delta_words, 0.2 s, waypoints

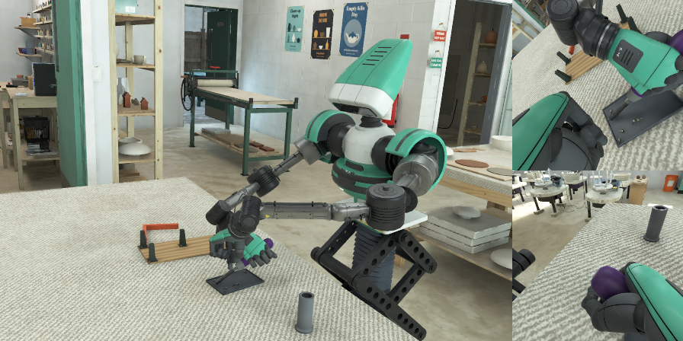R 74 642 1353, 51 80 33, 54 0 -84, 0, tips 36 62 103, 20 35 71, 5 36 68, -9 32 63, -22 31 60. L -43 592 1209, 1 100 0, 61 -1 -79, 0, tips 21 -44 81, 17 -47 124, 6 -43 74, -10 -40 66, -22 -39 60. Base. Camera 686, 1 25 97, 100 -5 0

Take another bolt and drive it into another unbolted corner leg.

R right 4 near 7 tipnear 5 cw 3 tipright 3t499503499i502510483m500509488r498512492l500510488 L right 0t500500500i500498501m500500500r500500500 B500500500
